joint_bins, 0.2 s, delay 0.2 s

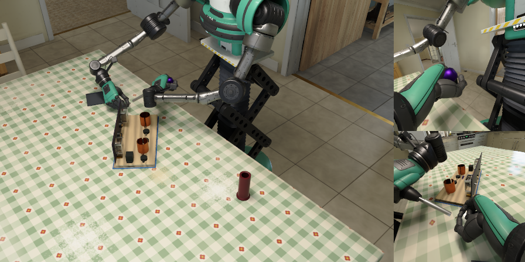R joints 36 27 -33 52 93 -85 -49, 434 -161 24, -58 34 -74, 50 86 0, 0, tips 17 39 106, 19 51 108, 7 44 68, -10 41 61, -22 40 55. L joints 30 8 -51 71 100 -94 -67, 243 -86 86, -69 -17 -71, 31 81 -50, 0, tips 35 -64 102, 20 -37 69, 5 -36 69, -9 -31 64, -22 -30 62. Torso joints 317. Base. Camera 989 1219 1069, -43 -64 -63, -83 56 -1

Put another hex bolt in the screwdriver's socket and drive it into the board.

128 128 128 128 128 128 128 0 128 129 128 128 127 128 128 128 126 128 128 125 128 129 126 131 123 128 116 127 127 122 0 128 128 128 128 128 128 128 128 128 128 128 128 128 128 128 128 128 128 128
